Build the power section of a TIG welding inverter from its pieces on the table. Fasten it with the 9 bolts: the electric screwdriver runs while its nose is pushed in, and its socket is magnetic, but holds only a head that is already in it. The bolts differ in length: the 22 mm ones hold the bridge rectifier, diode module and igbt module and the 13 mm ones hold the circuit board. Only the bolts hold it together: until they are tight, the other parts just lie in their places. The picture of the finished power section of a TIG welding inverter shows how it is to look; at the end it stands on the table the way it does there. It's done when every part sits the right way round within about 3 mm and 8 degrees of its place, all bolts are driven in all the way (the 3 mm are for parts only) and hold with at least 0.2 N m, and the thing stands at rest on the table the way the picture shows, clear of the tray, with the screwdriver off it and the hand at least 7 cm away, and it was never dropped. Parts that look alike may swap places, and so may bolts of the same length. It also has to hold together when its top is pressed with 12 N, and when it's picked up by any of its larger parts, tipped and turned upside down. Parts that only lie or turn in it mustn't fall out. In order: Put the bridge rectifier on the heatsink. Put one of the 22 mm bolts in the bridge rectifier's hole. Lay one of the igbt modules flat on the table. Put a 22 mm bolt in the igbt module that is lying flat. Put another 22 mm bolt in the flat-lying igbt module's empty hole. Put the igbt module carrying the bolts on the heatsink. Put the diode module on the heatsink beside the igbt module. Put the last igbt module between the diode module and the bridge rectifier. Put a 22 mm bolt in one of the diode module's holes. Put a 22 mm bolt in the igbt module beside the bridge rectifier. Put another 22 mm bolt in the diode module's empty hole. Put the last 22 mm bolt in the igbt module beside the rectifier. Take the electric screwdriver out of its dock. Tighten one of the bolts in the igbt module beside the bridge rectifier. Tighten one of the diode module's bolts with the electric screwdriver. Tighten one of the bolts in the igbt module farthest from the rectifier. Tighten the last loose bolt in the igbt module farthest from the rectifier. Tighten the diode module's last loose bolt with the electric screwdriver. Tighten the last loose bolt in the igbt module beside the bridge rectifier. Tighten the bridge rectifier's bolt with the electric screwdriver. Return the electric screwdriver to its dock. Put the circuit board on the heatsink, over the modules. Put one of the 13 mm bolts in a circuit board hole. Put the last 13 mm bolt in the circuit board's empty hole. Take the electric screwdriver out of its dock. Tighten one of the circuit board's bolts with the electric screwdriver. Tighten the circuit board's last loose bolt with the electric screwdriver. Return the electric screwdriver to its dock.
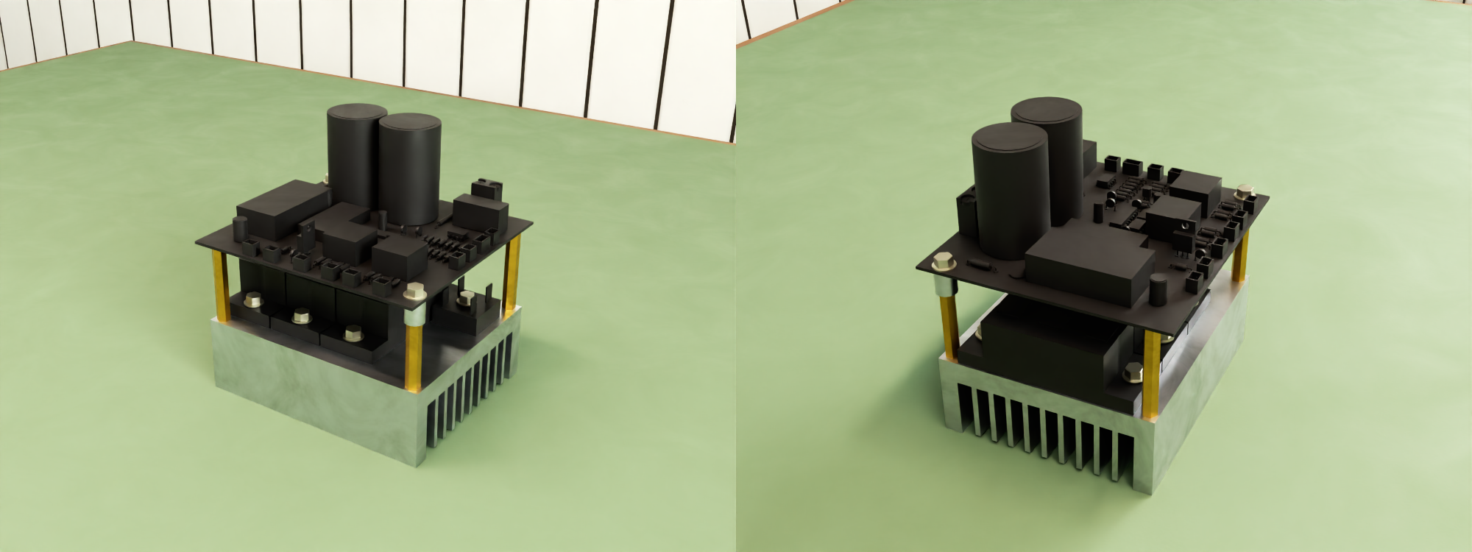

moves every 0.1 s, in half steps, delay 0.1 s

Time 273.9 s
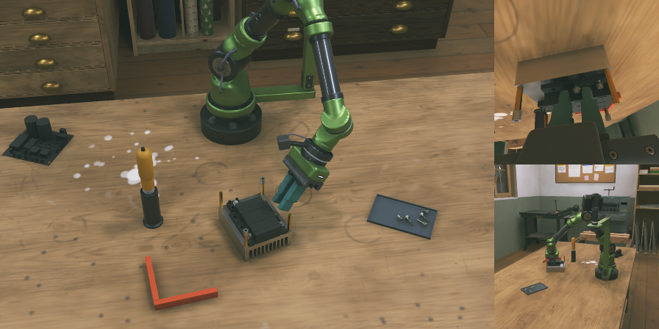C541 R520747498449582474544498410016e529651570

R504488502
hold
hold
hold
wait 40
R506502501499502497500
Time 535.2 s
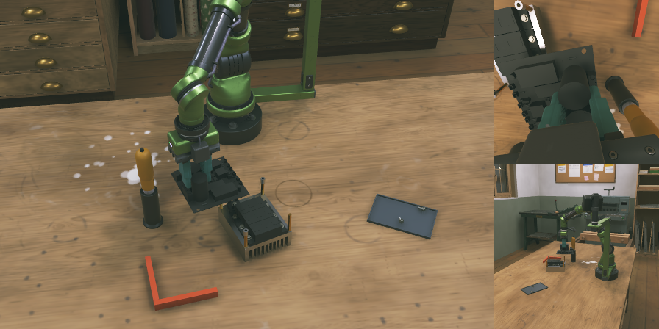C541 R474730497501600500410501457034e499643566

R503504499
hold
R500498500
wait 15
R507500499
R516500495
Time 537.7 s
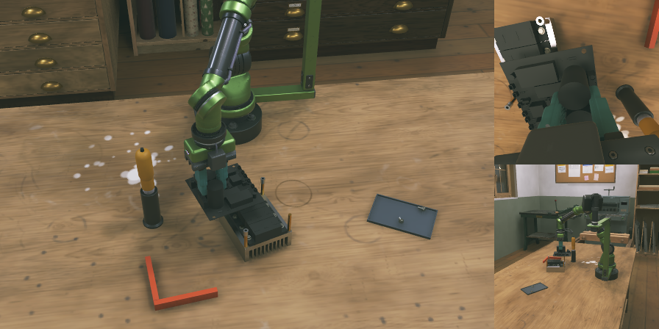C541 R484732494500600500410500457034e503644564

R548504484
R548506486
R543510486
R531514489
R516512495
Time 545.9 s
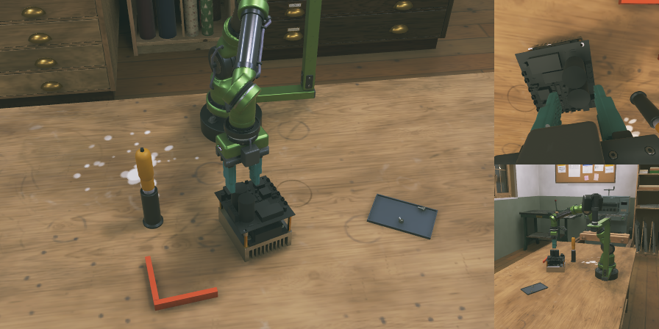C541 R499724489500600500410500457045e506645564

R536502505504504500500
R556506509506506501500e527506500
R578510515508506502500
R593514516510508503500
R597520516511510501500
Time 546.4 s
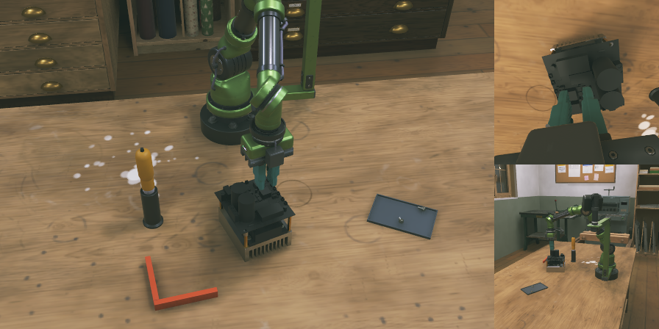C541 R513726492499600505408501461018e511646564

R596524515511510501500
R593526516511508501500
R592528518510508503500
R593528516510508503500
R593528516510508503500e550536485
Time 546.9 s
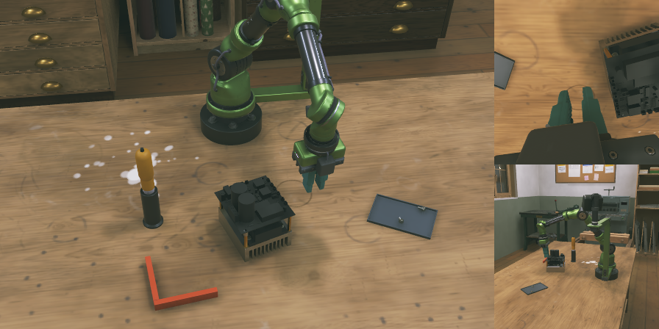C541 R539733497498599515405502470018e522652561

R593530516510510503500
R593532516510510503500
R593534516510508503500
R591536515508508502500
R591536515508508502500
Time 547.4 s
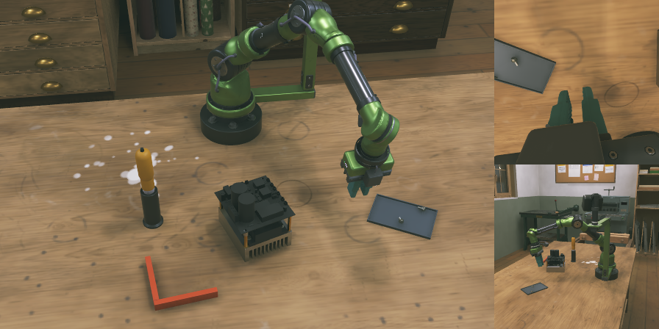C541 R564741501496597525402501478018e535664556

R591538515510508503500
R585542514510508503500
R577546512508508502500
R563546510506506501500
R544544507504504500500
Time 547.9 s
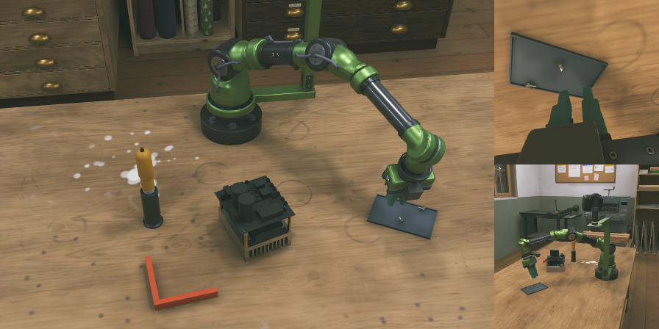C541 R587753505495594533401500485018e545683550

R523534503
R511522501
R503512499
R501506498
hold
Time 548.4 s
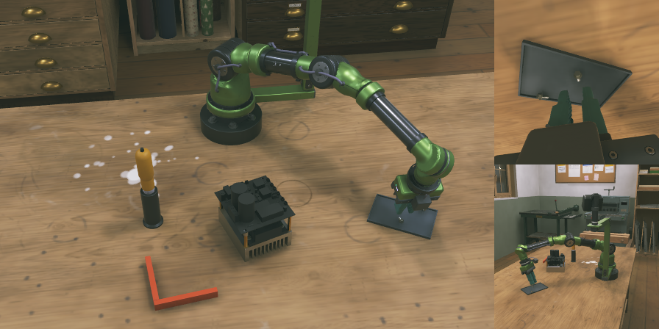C541 R592760506495594535401500486018e547692547

hold
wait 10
R500502500500502500500
R498504499
R496510495499504502500
R494516495499506502500
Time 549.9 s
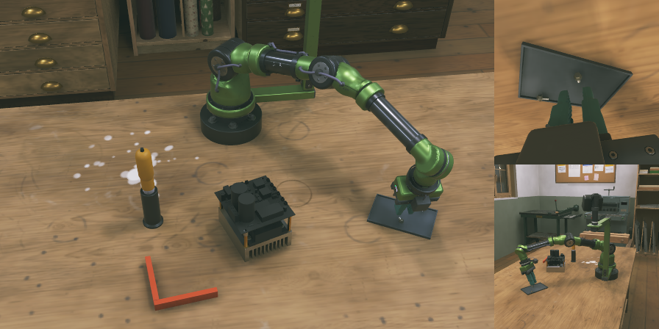C541 R592760506496594535401500487018e547692547

R494520495500506500500
R496520495500504500500
R496516498
R498510499
R500506500
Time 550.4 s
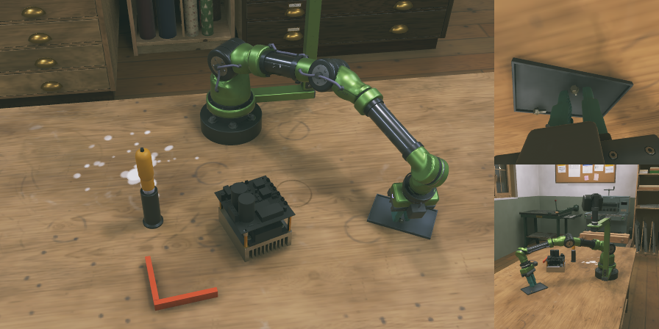C541 R590765505496594535400499491018e547694546

hold
hold
R502500501500500500482
hold
R500500500
hold
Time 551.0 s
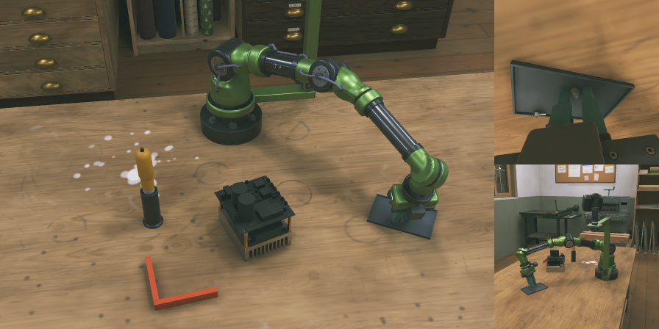C541 R590766505496594534400499491012e547694546

hold
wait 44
R501496498
R501490498
R500484500500504500500
R500480500500508500500
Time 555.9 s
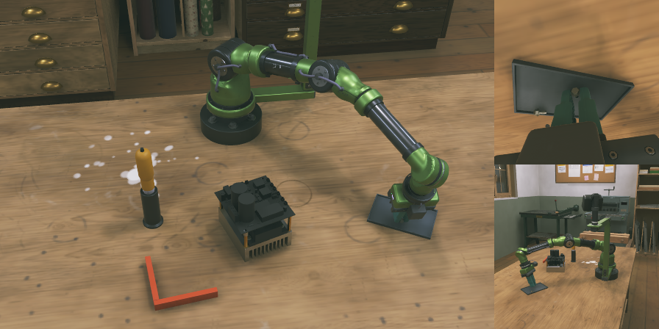C541 R590765505496594535400499491011e547694546

R502480501499516502500
R504484502497522501500e503480515
R504490502498526499500
R503496504498530499500
R501498503497534501500
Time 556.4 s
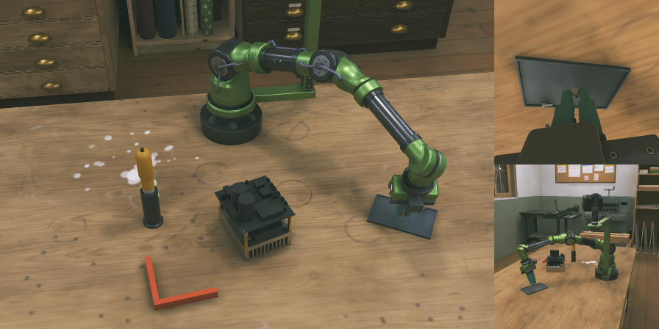C541 R591760505501594534400499508011e547689549

R502498501499534502500
R504498500500532500500
R504498502501532498500
R502498501501532498500
R502498501500532500500
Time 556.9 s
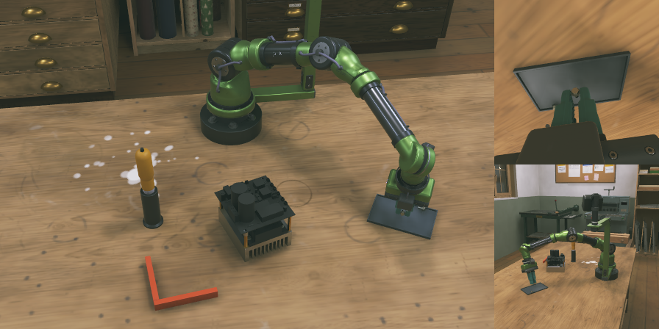C541 R592760505511594531407499538011e547683552

R502502501500528500500
R502506501503522499500
R500512500503514499500
R500518500500508500500
R499520502
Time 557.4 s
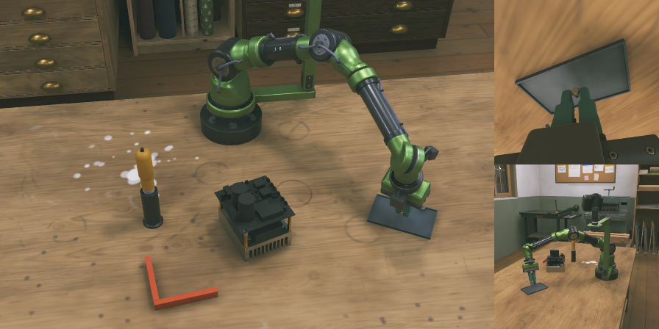C541 R592761506519594529419498558011e547681554

R501518503
R502514501
R500508500
hold
hold
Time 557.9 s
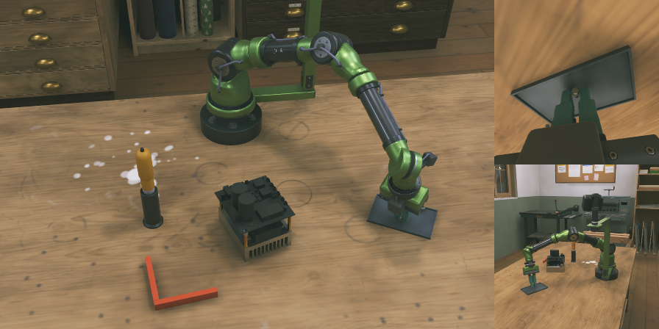C541 R592765506519594528419498559011e548682554

R500500500
hold
hold
R500500500500500500515
R500500500500500500505
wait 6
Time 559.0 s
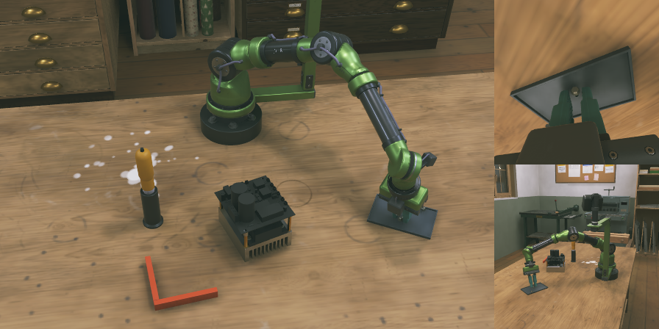C541 R592765506519594528419499559016e548682554

R500498500
R500494500
R500488500
R500480500
R500478500
R499480502
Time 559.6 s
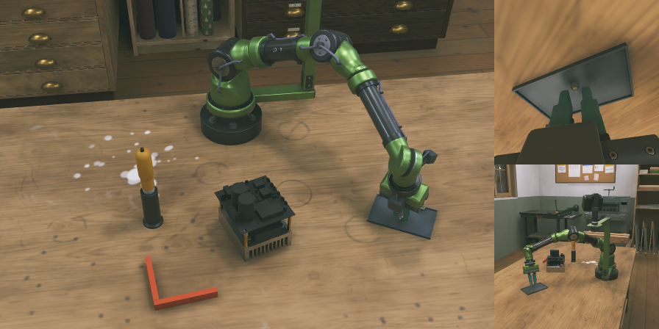C541 R592763506519594528419499559016e548681554

R500486500
hold
R500498500
hold
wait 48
R500500500503500499500
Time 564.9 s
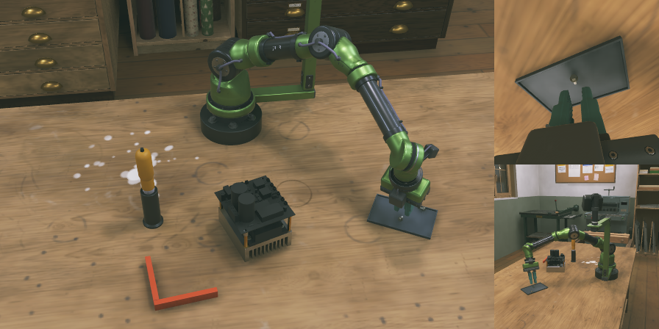C541 R592760506519594528419499559016e547679555

R501498498505500496505
R501496498508502493500
R503494499514502489500
R504494500519500485500
R504492497523502482497
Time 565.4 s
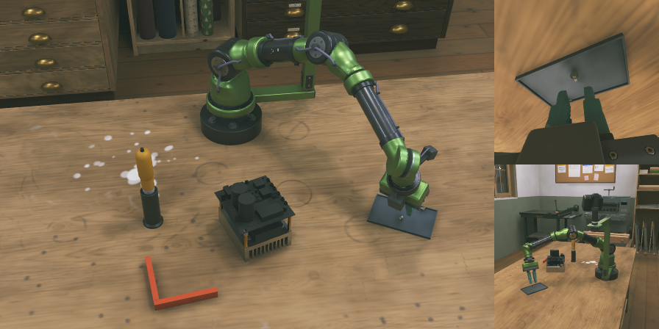C541 R592759506525590536420498560021e545680552

R504490497523502481500
R501488498524502479500
R501488498526502480507
R502488496525502481500
R502490496523500481500
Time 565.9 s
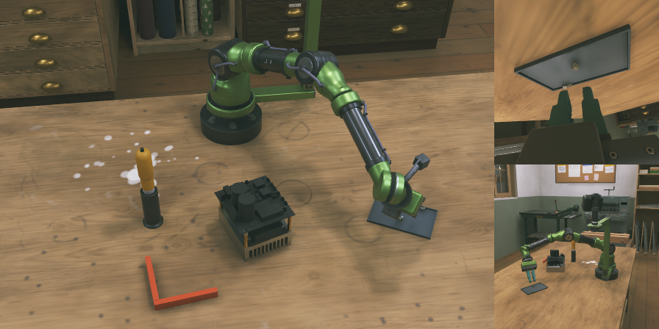C541 R593756505541573554421499561018e539686541

R501496498523500482500
R501504498518502487500
R501512498512502490500
R501514498507500495500
R500514500
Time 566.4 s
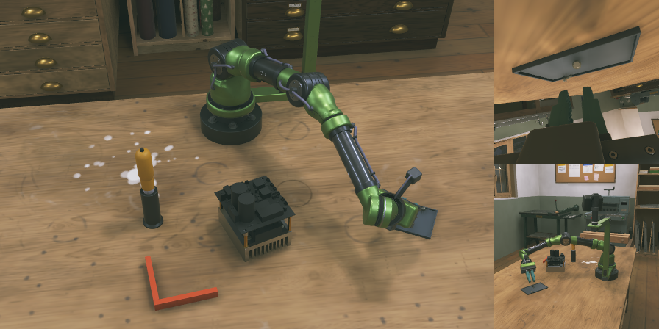C541 R594756504550557565421499561018e534697533

R500512500
hold
hold
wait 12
R496504503
R494510504
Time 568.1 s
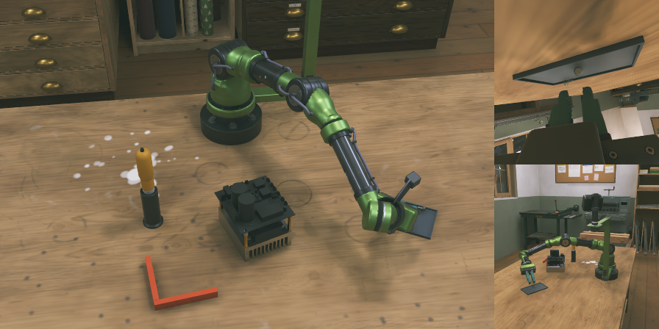C541 R594758504550557565421499561018e534698533

R494516504501498498500
R494518504
R494518504500498500500e506512501
R499518502
R500514500
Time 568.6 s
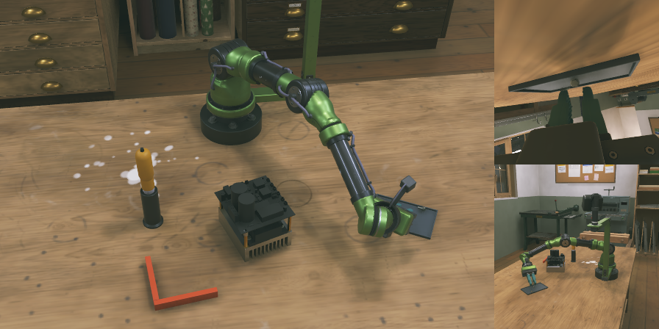C541 R592762505549557566420499560018e534699533

R500508500
R500504500
hold
R500500500500500500482
hold
hold
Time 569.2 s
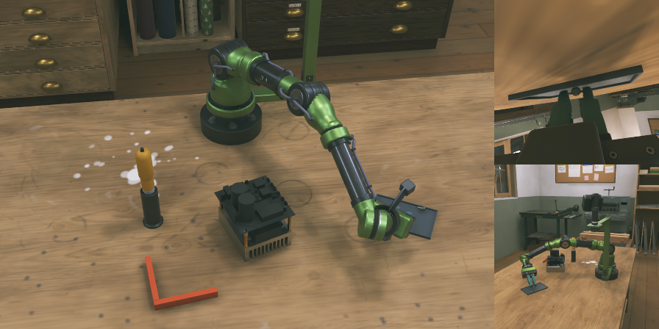C541 R592764505549557566420499560018e535700533

hold
hold
hold
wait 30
R500496500
R497490501
